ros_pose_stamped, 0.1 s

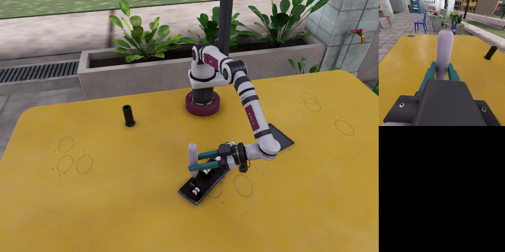R 490 -142 166, -20 -93 -30, -98 21 -1, 29. Camera 1053 -237 860, -73 11 -68, 18 98 -2
pose: {position: {x: 0.4898, y: -0.1417, z: 0.1660}, orientation: {x: 0.505, y: -0.630, z: 0.372, w: 0.458}}
gripper: {position: 0.0294}

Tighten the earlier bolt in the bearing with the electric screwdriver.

pose: {position: {x: 0.4862, y: -0.1451, z: 0.1689}, orientation: {x: 0.504, y: -0.630, z: 0.372, w: 0.458}}
gripper: {position: 0.0000}
